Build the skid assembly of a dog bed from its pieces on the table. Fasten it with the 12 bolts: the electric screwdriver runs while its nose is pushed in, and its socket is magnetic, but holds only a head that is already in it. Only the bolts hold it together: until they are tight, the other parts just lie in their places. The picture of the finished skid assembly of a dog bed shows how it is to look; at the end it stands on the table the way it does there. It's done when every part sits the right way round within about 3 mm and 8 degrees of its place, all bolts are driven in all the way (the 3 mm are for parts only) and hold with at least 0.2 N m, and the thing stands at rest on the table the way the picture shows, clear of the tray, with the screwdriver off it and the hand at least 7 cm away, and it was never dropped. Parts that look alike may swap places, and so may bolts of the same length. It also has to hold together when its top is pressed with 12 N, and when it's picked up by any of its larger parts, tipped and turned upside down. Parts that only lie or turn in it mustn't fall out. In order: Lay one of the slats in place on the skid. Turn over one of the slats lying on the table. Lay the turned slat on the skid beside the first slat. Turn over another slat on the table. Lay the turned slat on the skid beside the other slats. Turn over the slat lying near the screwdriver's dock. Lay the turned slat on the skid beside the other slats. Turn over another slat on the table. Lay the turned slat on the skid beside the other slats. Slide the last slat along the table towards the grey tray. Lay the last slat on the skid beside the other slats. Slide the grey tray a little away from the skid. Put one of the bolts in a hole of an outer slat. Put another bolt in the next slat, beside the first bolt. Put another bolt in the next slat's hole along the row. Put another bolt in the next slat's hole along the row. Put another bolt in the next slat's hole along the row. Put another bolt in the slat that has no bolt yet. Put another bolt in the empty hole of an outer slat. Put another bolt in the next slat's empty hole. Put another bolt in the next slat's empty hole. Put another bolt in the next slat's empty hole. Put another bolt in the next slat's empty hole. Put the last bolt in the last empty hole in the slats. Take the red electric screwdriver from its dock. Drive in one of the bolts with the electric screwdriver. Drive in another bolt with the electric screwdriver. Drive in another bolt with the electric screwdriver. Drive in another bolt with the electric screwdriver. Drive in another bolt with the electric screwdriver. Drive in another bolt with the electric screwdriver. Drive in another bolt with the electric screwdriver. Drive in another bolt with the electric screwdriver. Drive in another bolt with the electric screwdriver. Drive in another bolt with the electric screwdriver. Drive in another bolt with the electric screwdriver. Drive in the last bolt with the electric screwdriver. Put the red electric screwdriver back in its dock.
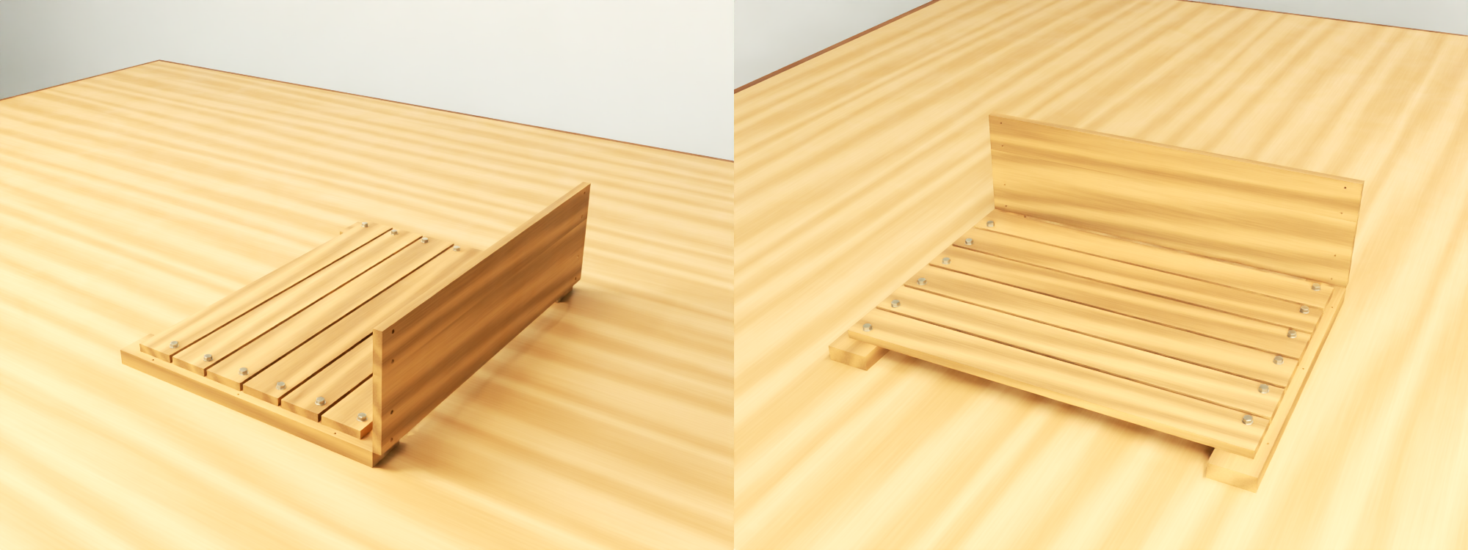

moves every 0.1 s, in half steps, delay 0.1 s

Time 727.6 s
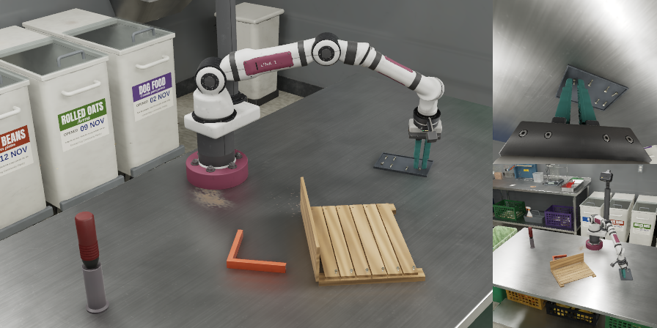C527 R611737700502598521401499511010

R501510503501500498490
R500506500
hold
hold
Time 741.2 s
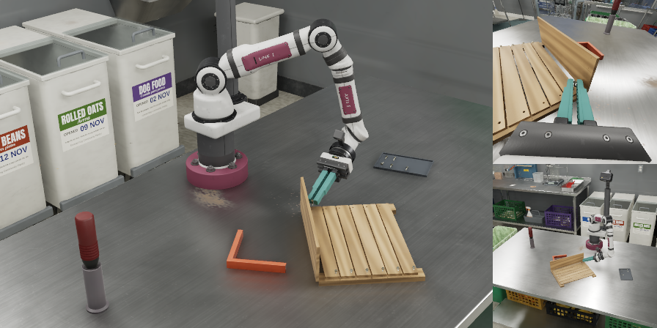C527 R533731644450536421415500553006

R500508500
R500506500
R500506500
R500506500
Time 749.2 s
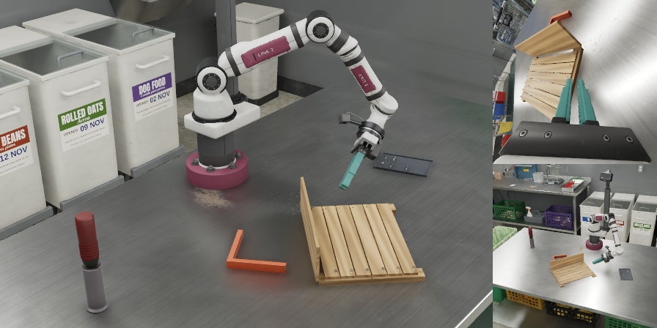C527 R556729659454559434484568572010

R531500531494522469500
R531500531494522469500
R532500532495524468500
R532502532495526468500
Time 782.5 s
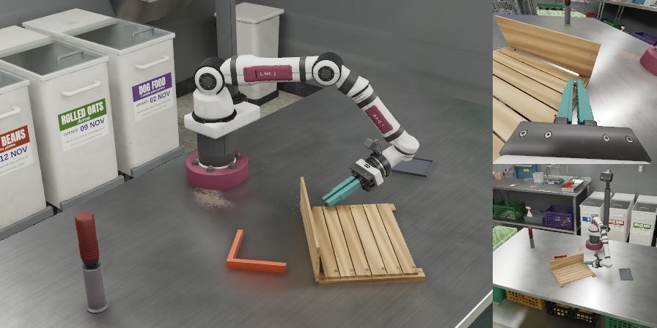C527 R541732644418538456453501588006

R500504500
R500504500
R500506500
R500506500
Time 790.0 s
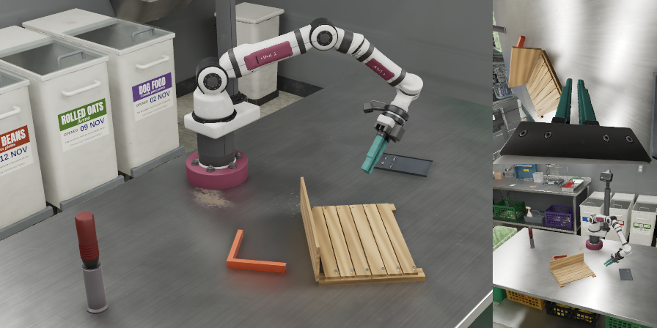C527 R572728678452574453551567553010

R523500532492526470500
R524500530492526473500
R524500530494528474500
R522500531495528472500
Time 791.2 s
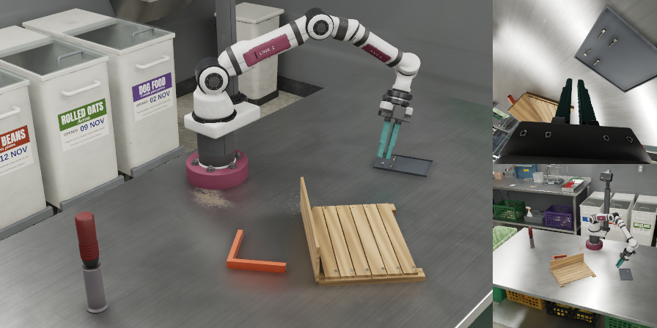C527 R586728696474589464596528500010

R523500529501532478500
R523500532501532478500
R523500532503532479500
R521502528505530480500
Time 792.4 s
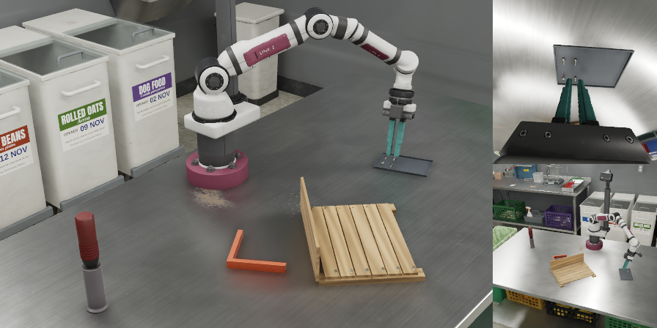C527 R594732707487596475590501456010

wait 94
R500502500
R499508497
R498514495
R497520494
R497522494
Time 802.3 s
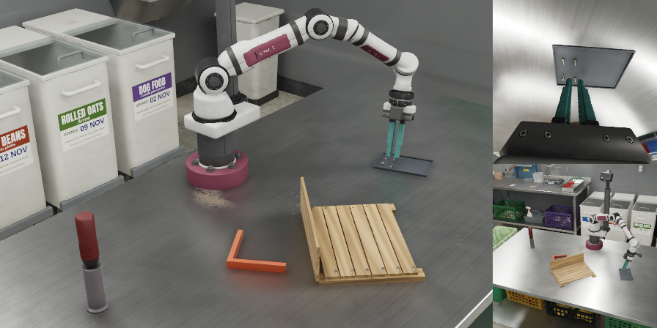C527 R594733706487596475590500456010

R497520494
R498516495
R499512497
R501508498498498499490
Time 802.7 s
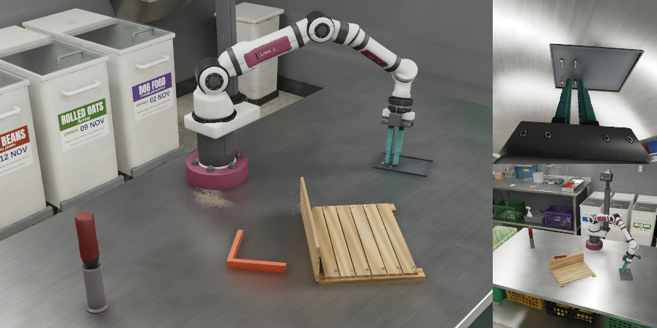C527 R594737705487596475590501456010

R500504500
R500502500500500500500
hold
hold
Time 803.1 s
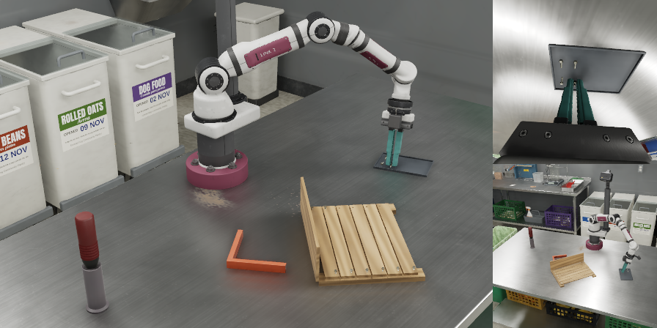C527 R594738705488596474590500457006

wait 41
R500500500
R500488500
R499472497502500501500
R486470480506498510500
R470480455510494522500
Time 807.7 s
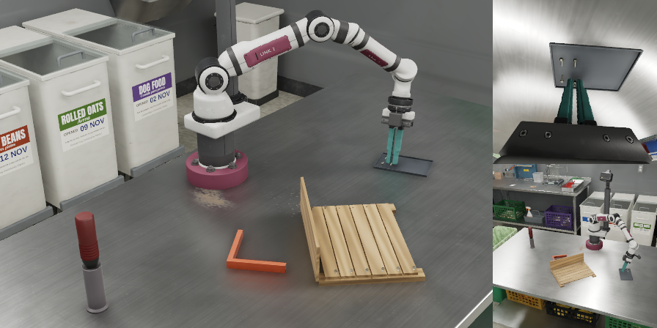C527 R594735705488596475590500457006

R460488441516492528500
R455492438520492530500
R451494440525492528500
R452496443529494526500
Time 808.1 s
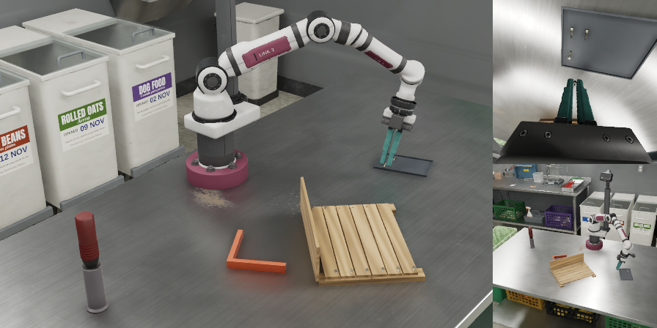C527 R586732694473595485591520463006

R454496444531496522500
R454494447533496519500
R457494450535496515500
R460494452537498512500
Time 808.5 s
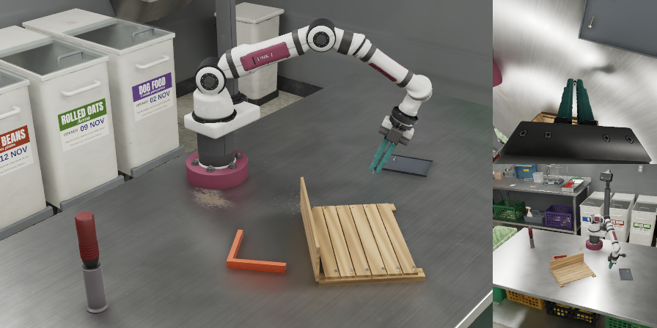C527 R577731683459591505587541473006

R462494453539500508500
R464494454538502506500
R467492456537504500500
R469492457537504496500
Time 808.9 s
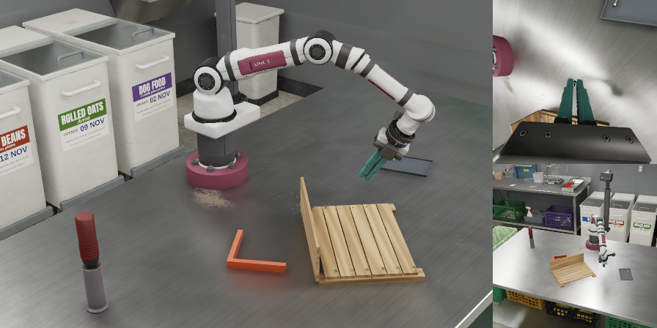C527 R569730673454584530585551486006

R471494458536504493500
R473494459535506490500
R473494459535508487500
R474492460534508485500
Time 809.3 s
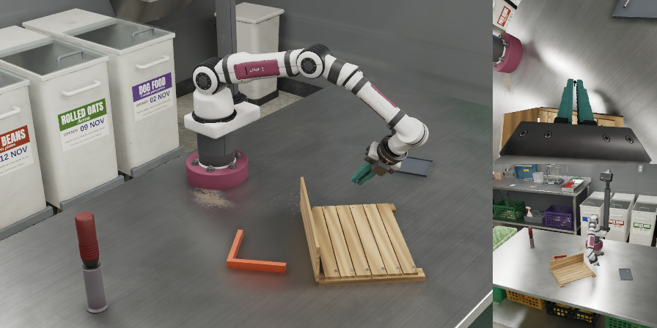C527 R564729666459576550587550496006

R476492461531510481500
R478492462530510480500
R478494462528510479500
R480494463527512476500
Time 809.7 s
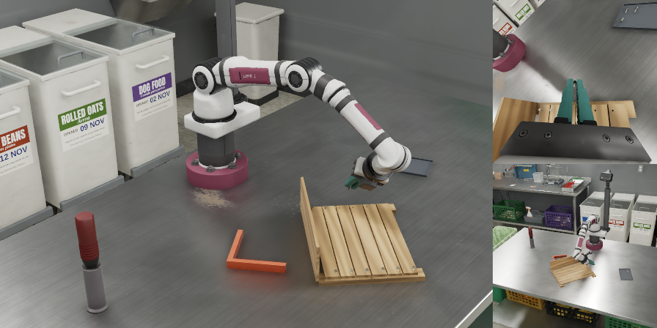C527 R558727656474565572593537500006

R481494461525512473500
R481492461523512472500
R480494463520514472500
R481496464518514473500
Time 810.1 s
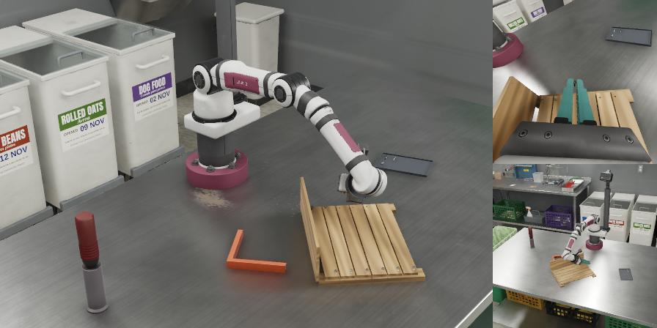C527 R554726648492553584598518497006

R485504473514512476500
R491514488510510483500
R496522500506506490500
R498524508
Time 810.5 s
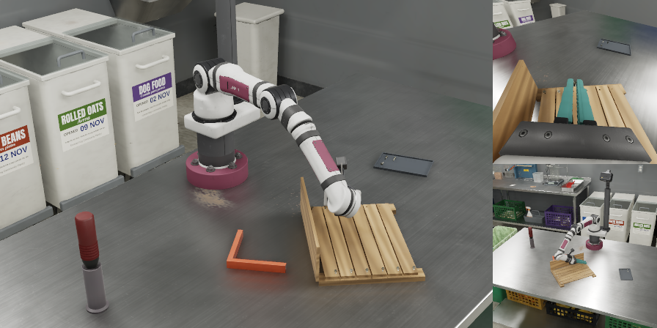C527 R551726643509544589599502489006

R500518509
hold
hold
hold
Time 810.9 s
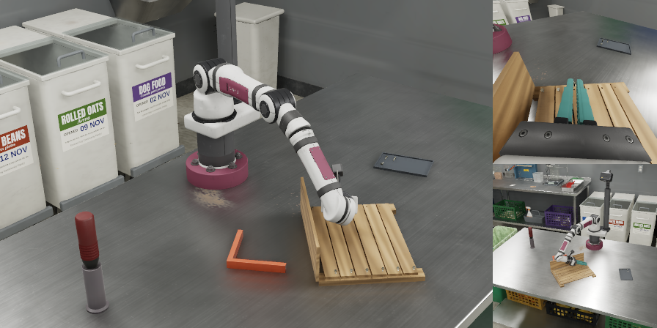C527 R551730644511543590599500488006

hold
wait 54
R500504500499500502500
R502510501
R502512501498500503500
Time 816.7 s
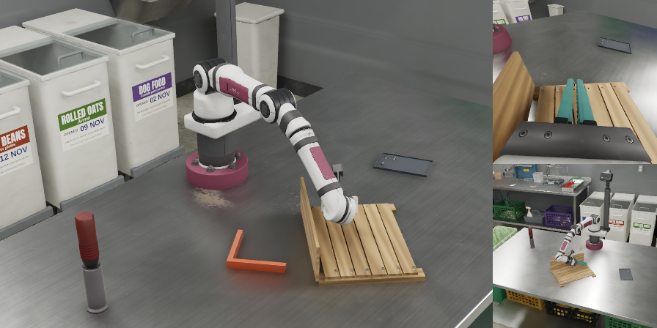C527 R551730644510543589599501488006

R502510501
R500510500
R500508500
R500506500
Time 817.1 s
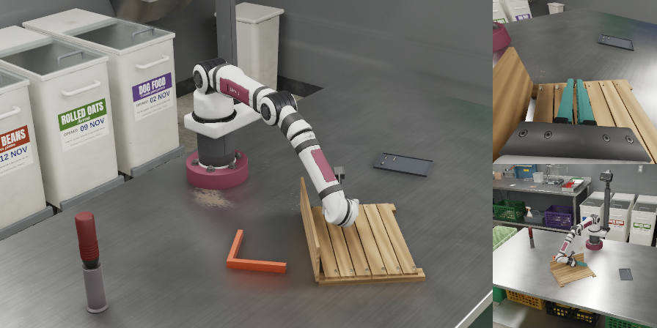C527 R551732644510544589599502488006

R500506500
R500506500
R500504500
R500504500
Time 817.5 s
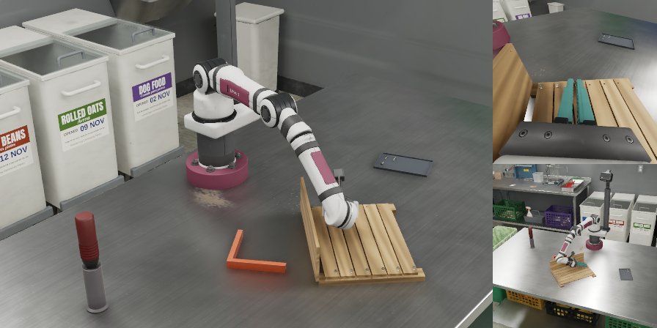C527 R551734644510544589599502488006

R500502500
hold
hold
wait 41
R500500500499500502514
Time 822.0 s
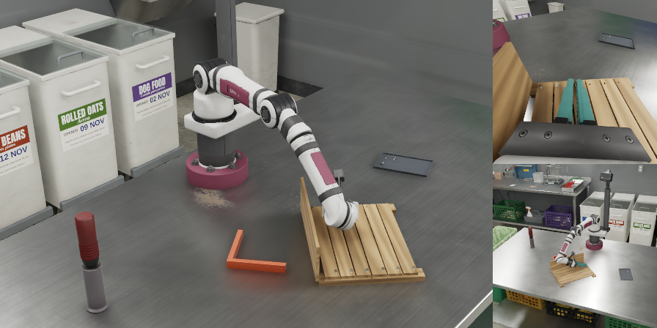C527 R551734644510544589599502488006

R500500500500500500504
R501494498
R500480491500500500500
R502470492497498505500
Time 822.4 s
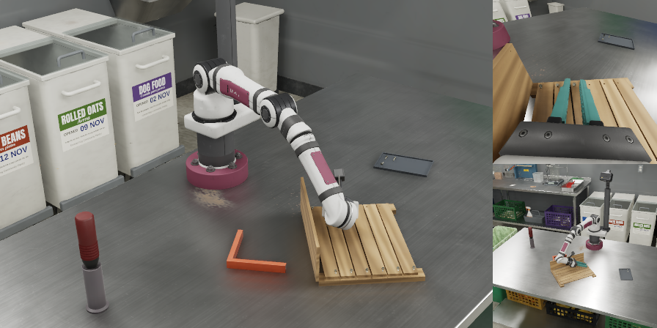C527 R552733644510544589599502488011

R510478510493492517500
R519490531488486525500
R524496543483484530500
R524498546483484530500
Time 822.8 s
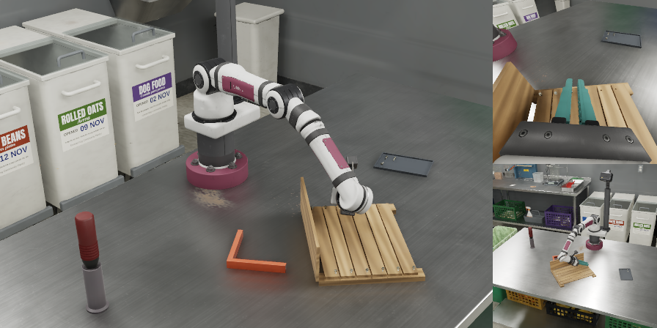C527 R553729646500549587599512493010

R523500545481486529500
R522500547478486527500
R522500547475486525500
R523500545473488524500
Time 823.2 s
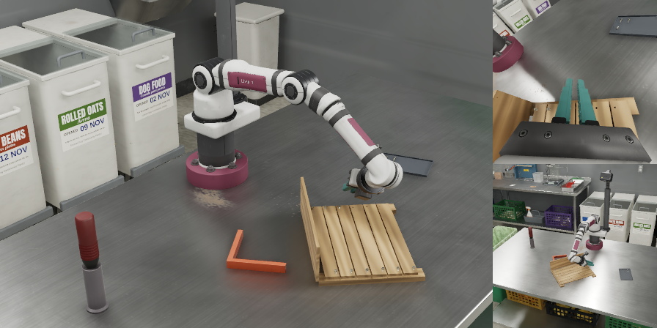C527 R558729657477560576594534501010

R525500544472490521500
R527500545471490518500
R526500547470490517500
R528500548468490516500
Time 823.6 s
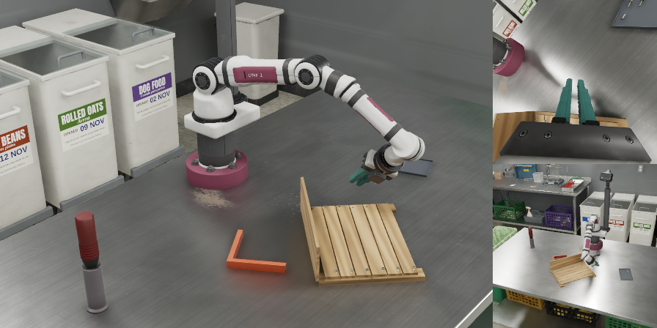C527 R563729667461570560587549500010

R530500549466492511500
R531500550464494507500
R533498551463494504500
R536500550464494503500
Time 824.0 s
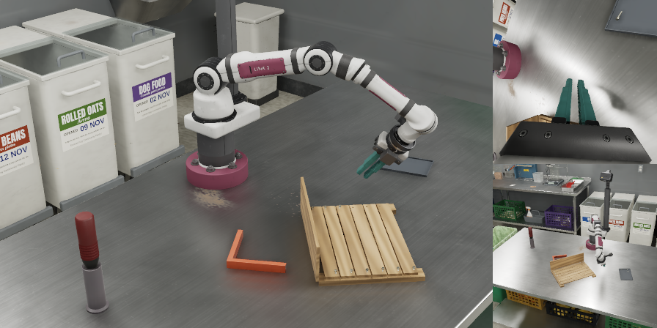C527 R570729677452579538583555491010

R538500551464496498500
R538500554465498494500
R540500555464500491500
R543500554464502486500
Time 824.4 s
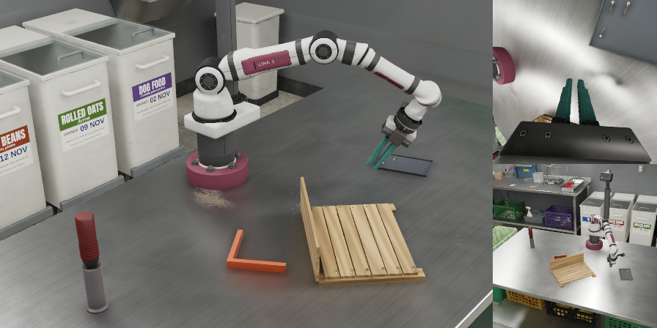C527 R577729688452587514584550480010

R545500555466502483500
R547498559468504480500
R546496561472506477500
R547496563474508474500
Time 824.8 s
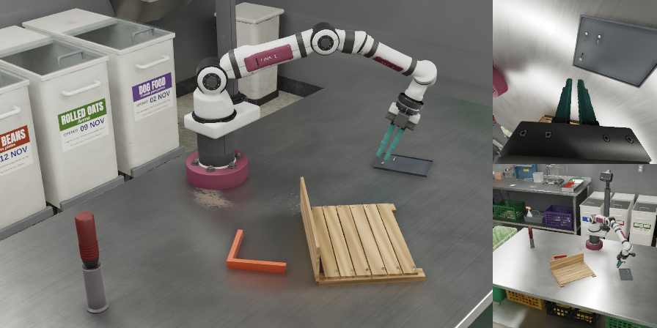C527 R587729699463592492588533467010

R548496566476508470500
R546498565480508470500
R542500560484508472500
R532508548490508478500
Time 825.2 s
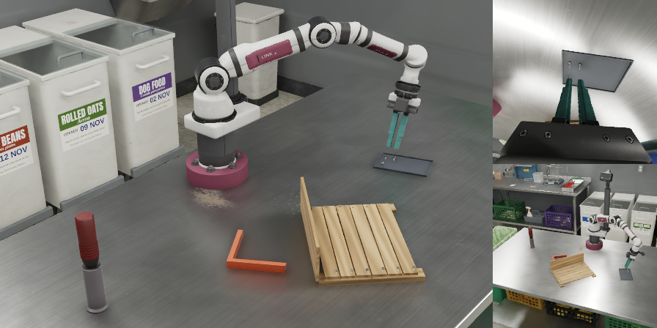C527 R596728713480595478590509458010

R515520522496504486500
R502524504
R499516497501500498500
hold
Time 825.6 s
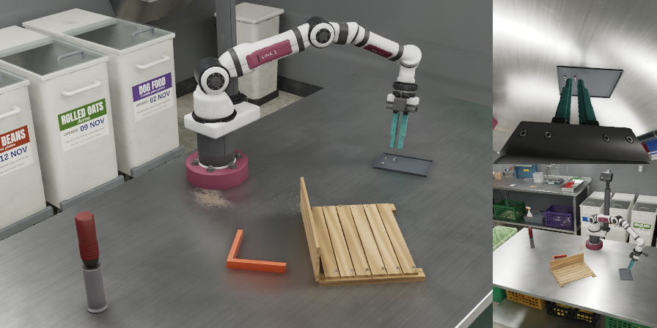C527 R598731717487596475590500456010

hold
hold
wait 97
R499504497
R498512495
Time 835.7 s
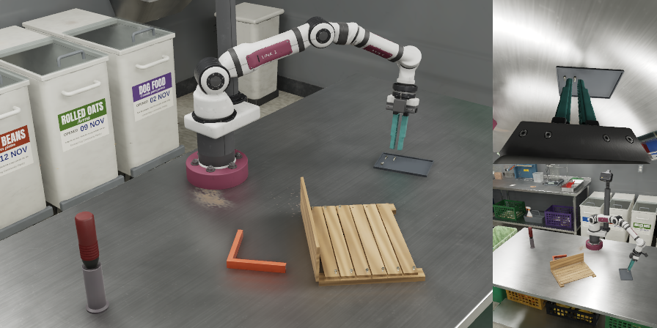C527 R598732717487596475590500456010

R497520494
R495526493
R495526493
R498520495
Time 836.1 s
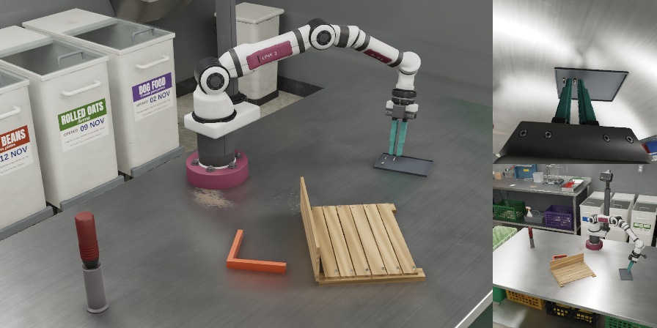C527 R598736715487596475590500456010

R499512497498498499490
hold
hold
hold
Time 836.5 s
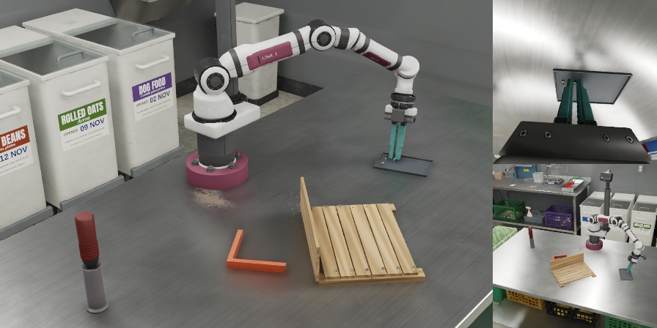C527 R597738715488596474590500456006

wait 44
R500494500
R499478497
R492468486503500506500
R480476463509498517500
R468486443516496525500
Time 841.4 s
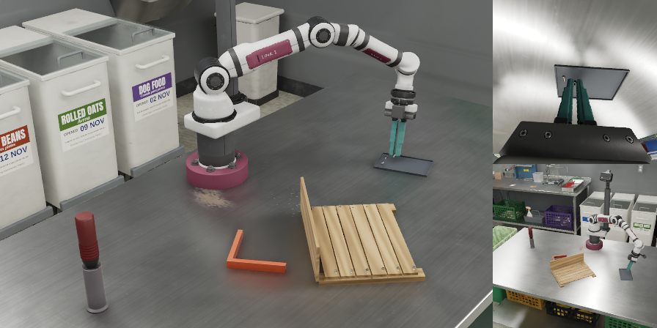C527 R597734714487596475590501456006

R461494432522494526500
R456496431526496526500
R455496433529496526500
R458494437531496522500
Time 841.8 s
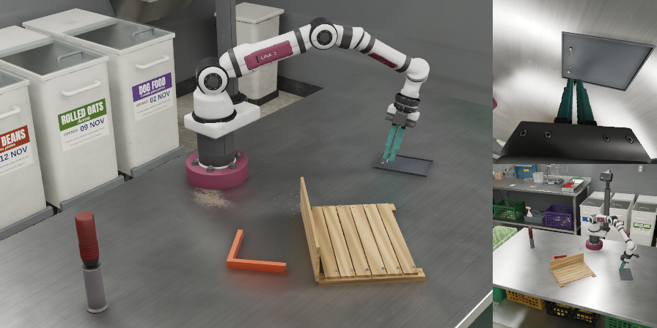C527 R589733701471595489589523461006

R460494441533498519500
R461494443535500515500
R463496444536502509500
R464494445535502506500
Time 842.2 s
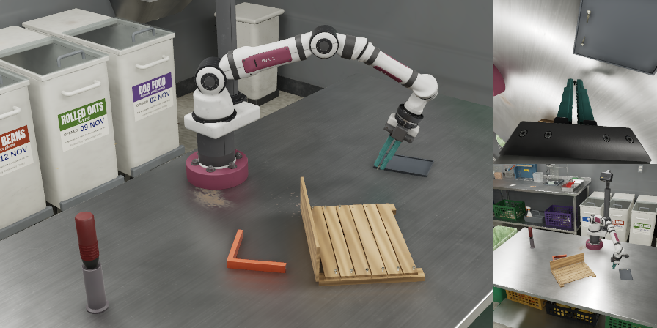C527 R581731689459591511586542471006

R468494447537502503500
R470494448538504498500
R470494451537506496500
R472494452534506492500
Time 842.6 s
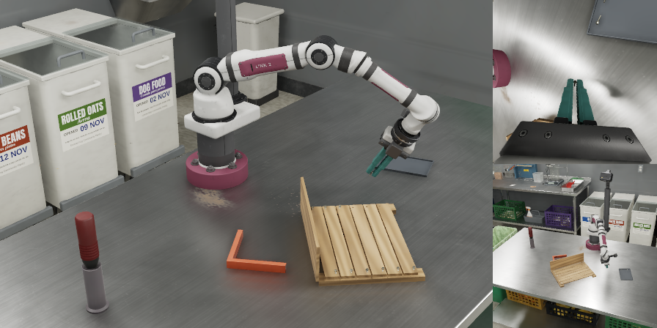C527 R574730678459583536585550482006

R474492453534506489500
R476492454533508486500
R477494452532508484500
R478494453531510481500
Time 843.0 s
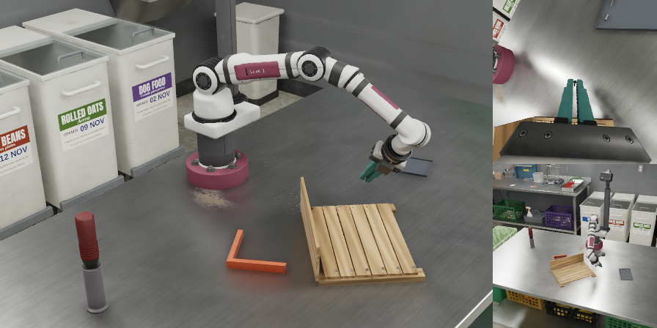C527 R569729668468574559588546490006

R480492454528510479500
R482492455527510476500
R482494455524510474500
R482494455522512473500
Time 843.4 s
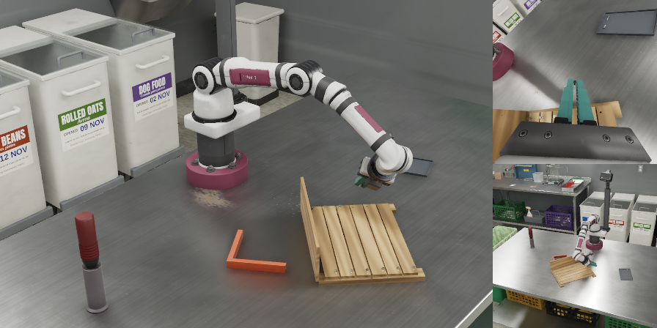C527 R565727658484564575594534492006

R483492453520514472500
R483494453519514471500
R482496455517512470500
R484500463513512473500
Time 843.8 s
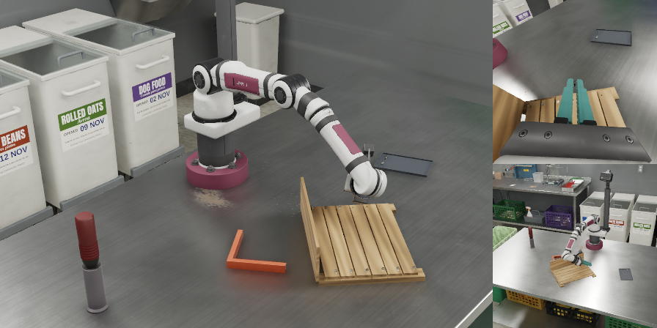C527 R562726650501554584598518487006

R490510478509510480500
R494520494505506487500
R497524505
R501522510501502498500
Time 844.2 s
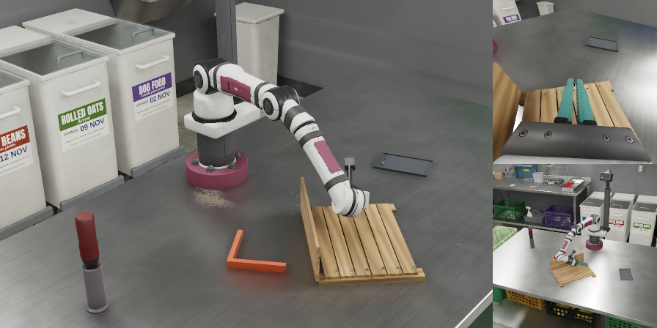C527 R560727643517545588598502480006

hold
hold
hold
hold
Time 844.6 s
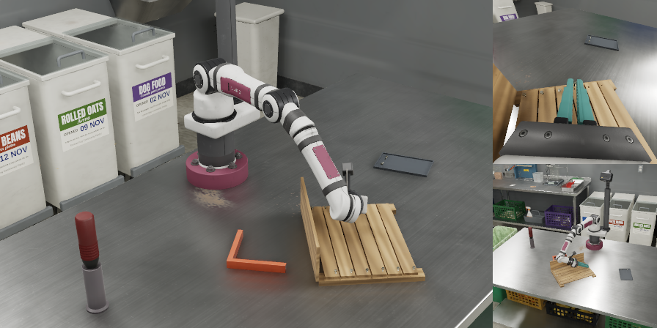C527 R560730645519544588598500479006

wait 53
R500502500
R500508500498500499500
R502510501
R502510501498500499500
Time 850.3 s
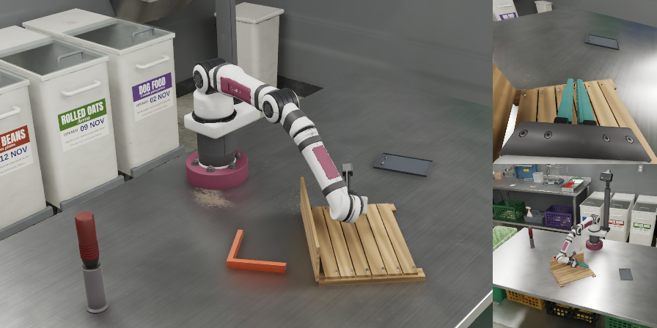C527 R560731645519545587598500479006

R500508500498500499500
R500506500
R500504500
R500506500
